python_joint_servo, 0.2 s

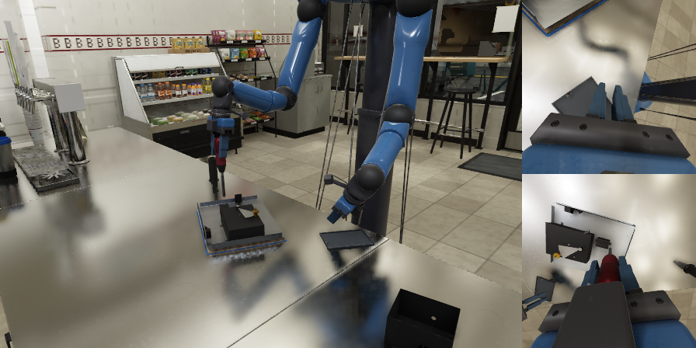R joints -5 21 89 1 -101 5, 590 -172 244, 17 3 -99, 1 -100 -3, 36. L joints 18 4 72 33 -95 84, 404 192 67, -11 -60 -80, -95 -16 25, 16. Torso joints 811. Base. Camera 1234 821 597, -60 -72 -35, -76 65 -3
right.servo_j([-0.083, 0.366, 1.558, 0.012, -1.759, 0.083])
right.gripper.move(0.036)
left.servo_j([0.306, 0.074, 1.259, 0.572, -1.653, 1.472])
left.gripper.move(0.016)
torso.move(0.811)
base.move(0.000, 0.000, 0.000)

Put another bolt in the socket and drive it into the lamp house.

right.servo_j([-0.074, 0.367, 1.552, 0.006, -1.752, 0.078])
right.gripper.move(0.000)
left.servo_j([0.306, 0.073, 1.260, 0.572, -1.653, 1.472])
